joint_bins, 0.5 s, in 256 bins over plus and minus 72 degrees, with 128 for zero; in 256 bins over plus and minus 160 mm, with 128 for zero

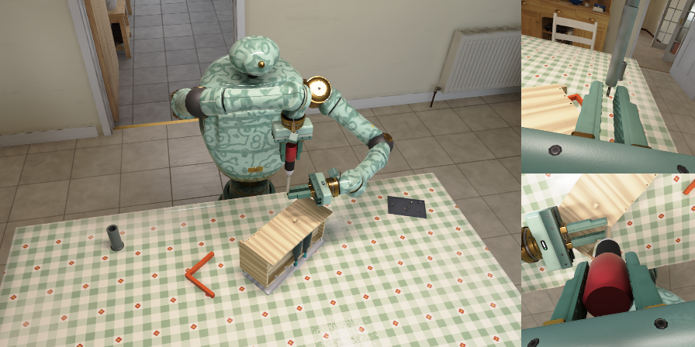R joints 133 -2 -92 62 -104 128 21, 470 49 444, 0 0 -100, 1 -100 0, 36. L joints 56 48 -54 106 -54 53 -88, 469 60 283, -1 -100 -6, -100 1 0, 13. Torso joints 290. Base. Camera 1487 -243 1318, -73 14 -67, 18 98 1

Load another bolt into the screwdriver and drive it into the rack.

122 128 134 143 127 120 147 0 126 138 130 125 130 139 124 41 128 128 128 128
